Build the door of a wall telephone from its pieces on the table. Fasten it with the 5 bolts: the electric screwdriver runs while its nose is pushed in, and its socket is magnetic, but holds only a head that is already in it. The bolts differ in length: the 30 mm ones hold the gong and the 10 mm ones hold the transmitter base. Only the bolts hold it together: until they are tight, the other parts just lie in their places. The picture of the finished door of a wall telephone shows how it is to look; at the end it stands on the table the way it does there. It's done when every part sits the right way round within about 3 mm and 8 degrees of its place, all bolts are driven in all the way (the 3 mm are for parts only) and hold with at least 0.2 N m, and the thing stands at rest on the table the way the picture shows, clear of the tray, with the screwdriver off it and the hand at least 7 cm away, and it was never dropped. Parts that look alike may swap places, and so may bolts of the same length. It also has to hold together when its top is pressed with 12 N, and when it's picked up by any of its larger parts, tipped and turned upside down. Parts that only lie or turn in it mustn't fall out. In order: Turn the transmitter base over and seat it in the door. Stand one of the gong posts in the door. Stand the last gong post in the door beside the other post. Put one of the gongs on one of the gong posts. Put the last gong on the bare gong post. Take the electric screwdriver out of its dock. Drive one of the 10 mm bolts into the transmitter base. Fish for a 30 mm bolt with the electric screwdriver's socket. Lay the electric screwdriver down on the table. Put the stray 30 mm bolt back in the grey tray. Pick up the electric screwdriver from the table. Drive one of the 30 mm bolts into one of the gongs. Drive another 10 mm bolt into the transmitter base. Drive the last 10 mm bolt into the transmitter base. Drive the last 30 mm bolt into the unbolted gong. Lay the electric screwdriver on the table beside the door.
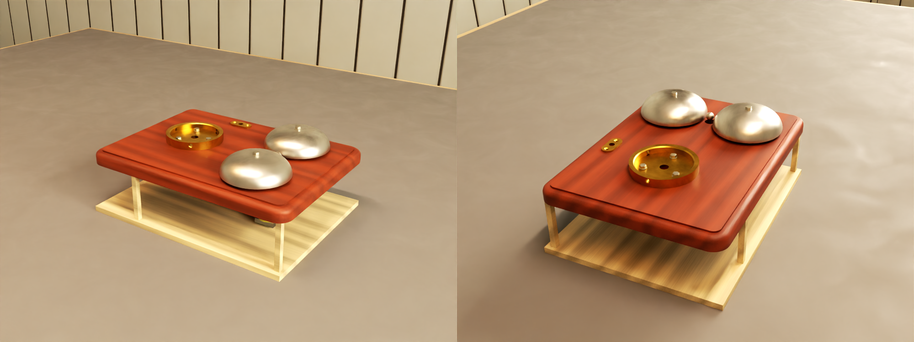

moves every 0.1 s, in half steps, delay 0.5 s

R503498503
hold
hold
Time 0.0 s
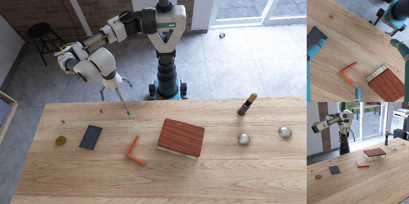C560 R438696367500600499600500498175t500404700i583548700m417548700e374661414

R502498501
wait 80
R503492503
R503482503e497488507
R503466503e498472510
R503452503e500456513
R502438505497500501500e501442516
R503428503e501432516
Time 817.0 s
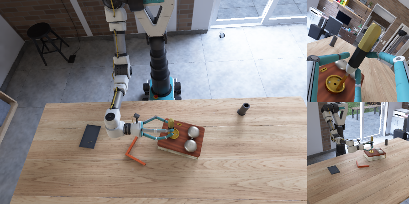C560 R502715331600505497497498400047t500470699i526515700m474515700e434708425

hold
hold
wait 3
R501496503
R501492503500498496500
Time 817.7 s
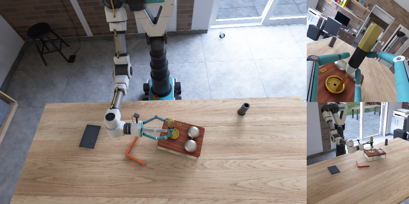C560 R502715331600504496496498400048t500470699i526515700m474515700e434708426

R500488504t500503500i497498500m503498500
R500490504500498496500t500509500i492496500m508495500
R501492503t500512500i489494500m511493500
Rt500501499i499499499m502499499
Rt500503498i496496498m506495497
hold
Rt500507499i495496499m506495498
hold
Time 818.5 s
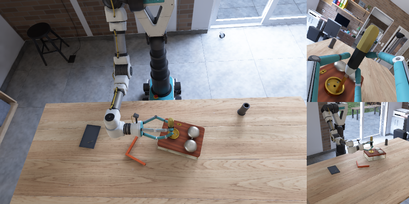C560 R502714331600502497497498400041t500473700i523513700m477514700e434708425

hold
hold
Ri497495499m505494499
hold
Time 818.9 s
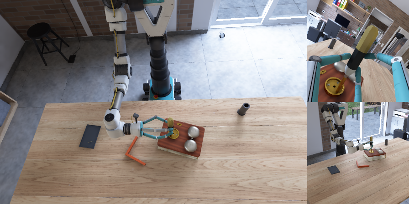C560 R502714331600502497497498400036t500474699i520512699m480513699e434708425

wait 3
Rt500514496i488490496m514489495
Rt500525491i475483489m527481488
Rt500533487i466477483m536476482
Rt500533487m531476483
Ri475476486m524475486
Rt500531489i476475487m520474488
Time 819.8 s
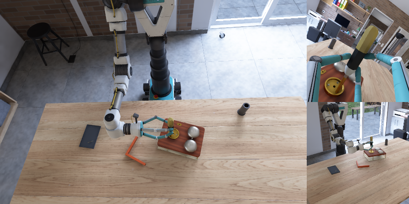C560 R502714331600502497497498400035t500475700i519512699m480512700e434708425

Ri477474487m519474488
hold
Ri478474487m519474488
Ri479474487m518474488
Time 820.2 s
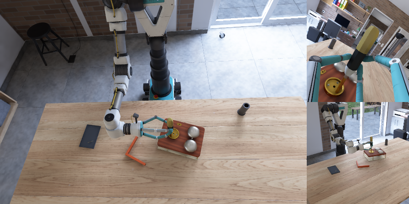C560 R502714331600502497497498400024t500477698i512511697m491512697e434708425

Rt500532488
Ri480474487m517474488
Rm516473489
Rt500533488i480475488m515473489
Ri481475488
Rm514473489
Rt500534488i482475488m513473490
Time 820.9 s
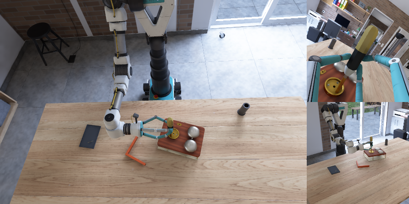C560 R502714331600502497497498400024t500475698i512510697m490510697e434708425

hold
R502498501i483475489m512473490
R503498499m511473490
R504498495i483474489
R504498495i484474489m510472491
R504498495
Ri485474489m510473491
Ri486473489m510474491
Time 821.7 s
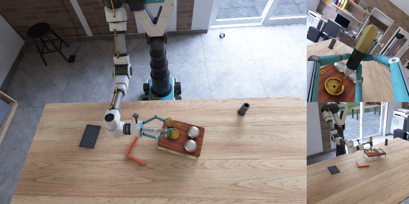C560 R502714331600502497497498400024t500474698i513509697m490509697e434708425

R504498502t500536487
Rt500535489i470482485m529482485
hold
hold
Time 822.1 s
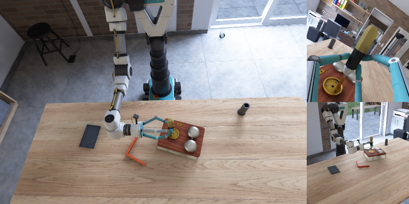C560 R502714330600502497497498400024t500473698i512508697m489508697e435707424

Ri479478487m523478486
Ri480477487m522477486
Ri480476487
R501496503m522476486
R502494501t500532488i481476487m521476486
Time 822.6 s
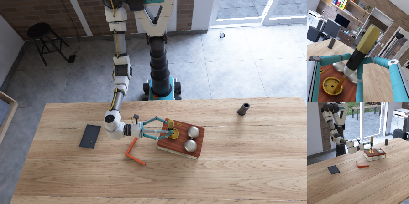C560 R502714330600502497497498400020t500476698i506511696m494511696e435707424

R502490501
R502484501i481475487m521476486
R502476501i482476487
R501466503i483476488
R503466503m520476486
R503474503i484476489m520476487
R502482501
Ri485476489
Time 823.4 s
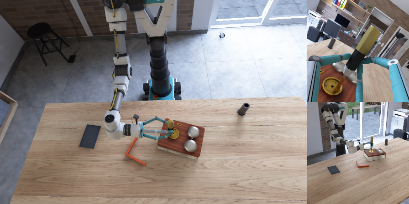C560 R502713330600502497497498400019t500475698i505510695m493510696e435707424

Rm519477487
hold
R503496503i485476489
Rt500534488i486476490m518476488
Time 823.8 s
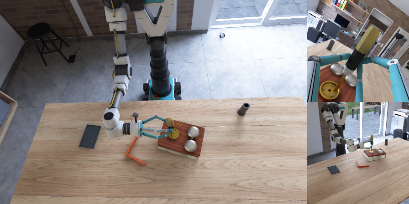C560 R502709330600502497497498400019t500475698i506509695m494509696e435707424

R503496503
hold
Ri487475490
Rm517476488
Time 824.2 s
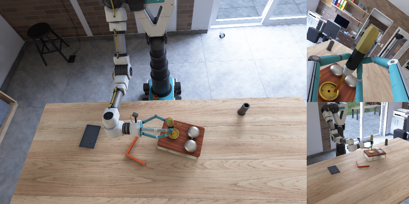C560 R502708330600502497497498400019t500474698i506509695m494509695e435707424

hold
Rt500534488i477482486m523481486
hold
Ri478481487
Rm524480486
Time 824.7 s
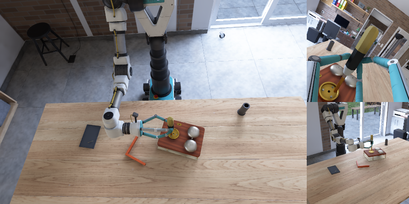C560 R502708330600502497497498400019t500474699i506509695m494509695e435707424

Ri480479488
hold
hold
Rm523479486
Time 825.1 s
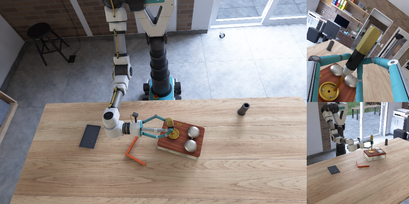C560 R502708330600502497497498400019t500475698i504510695m494510695e435707424

Ri481479488
hold
hold
Ri481478488
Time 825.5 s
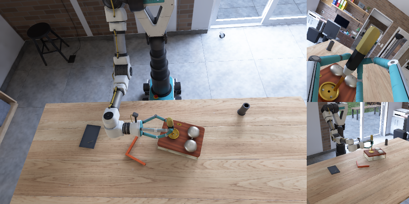C560 R502708330600502497497498400019t500475698i504510695m494510695e435707424

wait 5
Ri482478488
hold
hold
Ri482477488
hold
Rm523478486
hold
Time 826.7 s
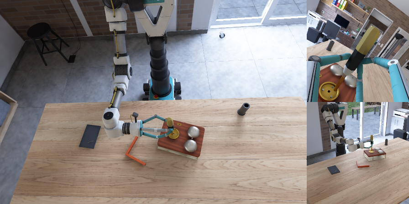C560 R502708330600502497497498400019t500475698i505510695m494510695e435707424

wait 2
R501496503
R497498503502502501500
R488498503504506502500
R474502504509512504500
R463504505515516507500i483477489
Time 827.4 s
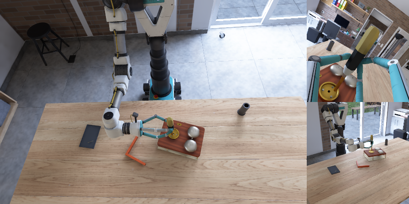C560 R502708330600502497497498400019t500475698i505510695m494509695e435707424

R447508505520522509500
R437512504524526509500i483476489m522478486
R428512502526532510500i482476488
R424514503528534511500
R421514504531536510500e481528555
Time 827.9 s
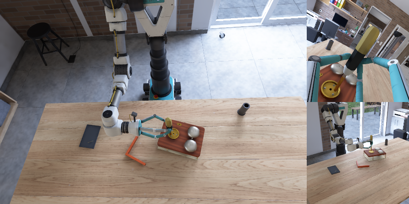C560 R500708330600503493493501400019t500475698i505510695m494509695e434708426

R421516505532536508500
R421516505532536508500i483476488
R421516505530536507500
R419514505531536505500i478481487m522481487
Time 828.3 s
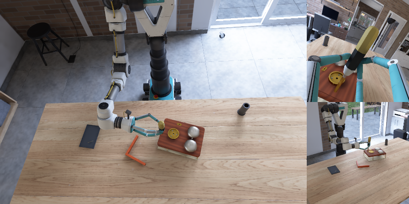C560 R489711329597511479478513403019t500475698i505509695m495509695e430713434

R419516505531538505500
R419516505530538503500
R417516504530538503500t500532489e498510532
R416516501528538502500m522479487
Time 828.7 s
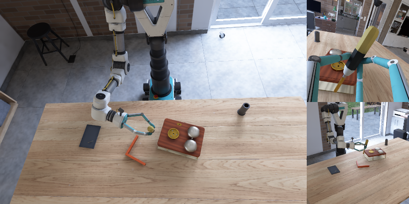C560 R475715328591520463458528414019t500475698i505509695m495509695e427718443

R414516500530538501500
R414516500529540500500
R413518502529540498500
R411518503528540497500i480479488
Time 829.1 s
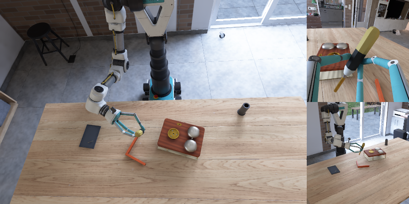C560 R461719328581530449441541430019t500476698i504511695m495510695e425720450

R411518501528540497500
R408518500528540497500
R407518497528540497500
R402520497526540496500
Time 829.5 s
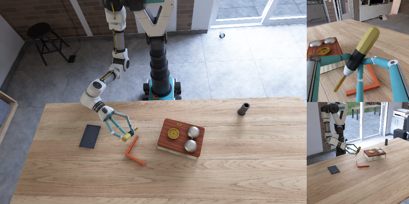C560 R446722327568539438428550452019t500476698i504511695m495510695e425721454

R398520497526542496500i482478488
R393522497525542494500
R389522498525542494500
R387524497525542494500
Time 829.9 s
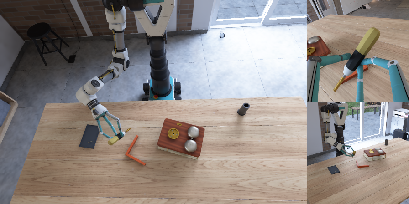C560 R430727327555549432421558478018t500476698i503511695m496510695e425722456

R383524497522542495500
R381524496522540495500
R378526497520540496500
R377526494518540495500m521478487
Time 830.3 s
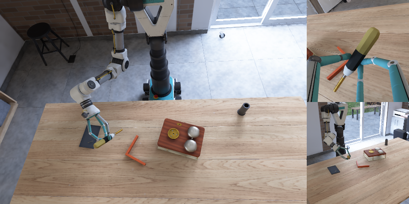C560 R412731325540557429421561505018t500476698i503511695m496510695e424721454

R375528495515540496500i482477488
R375526495513538495500
R374528497511538496500
R376526496508536497500m520478487
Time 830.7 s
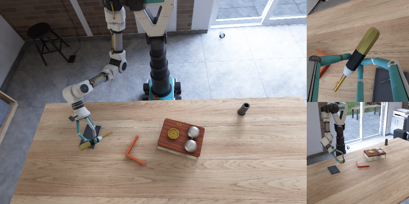C560 R392737325526565429428562531018t500476698i503511695m496510695e421719450

R384526498506534496500
R400522498505528498500
R417516499503524497500
R440512501503518499500
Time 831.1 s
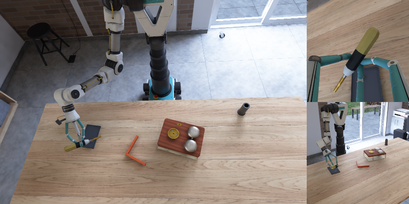C560 R371742323513571431439561551018t500475698i503510695m496510695e416716444

R458506501500514500500
R477502503i483477488
hold
Ri483476488
